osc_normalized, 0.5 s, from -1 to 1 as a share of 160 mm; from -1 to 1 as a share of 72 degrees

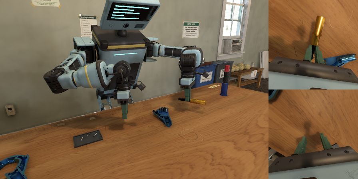R 519 -183 828, 0 0 -100, 87 -49 0, 46. L 551 185 835, 1 5 -100, 46 -89 -4, 11. Base. Camera 1115 -438 1143, -85 44 -29, 47 88 -5

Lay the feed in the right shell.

[0.086, -0.691, 0.005, 0.000, 0.004, -0.252, 0.16, 0.125, -0.497, -0.037, -0.013, 0.026, -0.479, 0.99, 0.000, 0.000, 0.000]
